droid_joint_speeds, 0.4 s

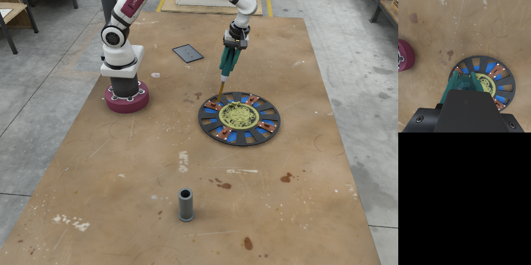R joints -3 33 91 -18 80 -118, 386 42 916, -21 7 -97, 97 11 -21, 28. Camera 385 -996 1563, -7 72 -69, 100 10 0

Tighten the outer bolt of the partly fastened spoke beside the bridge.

[0.53, -0.61, 0.92, 0.77, -0.54, -0.79, 1.00]
